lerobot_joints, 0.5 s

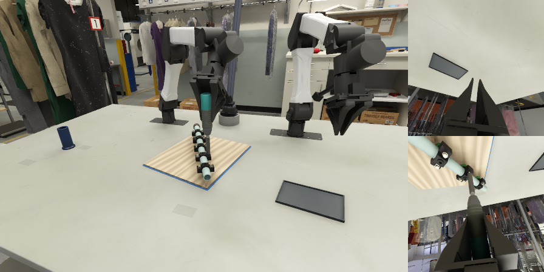R joints 54 29 65 57 127 47, 402 46 168, 71 -3 -70, 4 100 0, 31. L joints -22 -14 116 53 88 -4, 313 402 128, 40 14 -91, -32 95 0, 12. Camera 971 268 381, -84 -35 -41, -37 93 -4
{"right_j1.pos": 54.3, "right_j2.pos": 28.6, "right_j3.pos": 64.7, "right_j4.pos": 57.4, "right_j5.pos": 126.6, "right_j6.pos": 46.6, "right_grip.pos": 41, "left_j1.pos": -22.5, "left_j2.pos": -13.8, "left_j3.pos": 116.1, "left_j4.pos": 52.7, "left_j5.pos": 88.4, "left_j6.pos": -3.8, "left_grip.pos": 16}

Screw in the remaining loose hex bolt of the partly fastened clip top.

{"right_j1.pos": 54.3, "right_j2.pos": 28.6, "right_j3.pos": 64.9, "right_j4.pos": 57.2, "right_j5.pos": 126.6, "right_j6.pos": 46.5, "right_grip.pos": 28, "left_j1.pos": -22.5, "left_j2.pos": -13.8, "left_j3.pos": 116.1, "left_j4.pos": 52.7, "left_j5.pos": 88.4, "left_j6.pos": -3.8, "left_grip.pos": 17}
